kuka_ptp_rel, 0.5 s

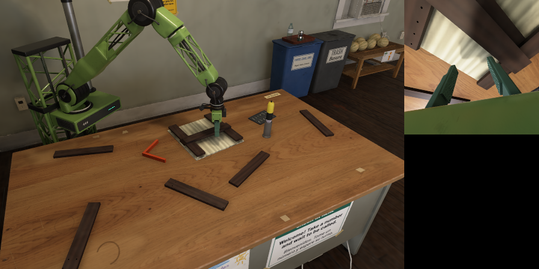R joints -12 45 97 0 37 -12, 891 177 73, 3 1 -100, -41 91 -1, 64. Torso joints 569. Base. Camera 1425 -923 876, -41 72 -56, 87 49 -1

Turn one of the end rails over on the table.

PTP_REL {A1 -0.18, A2 3.55, A3 -9.60, A4 -3.06, A5 4.21, A6 34.22}
GRIP(70.0)
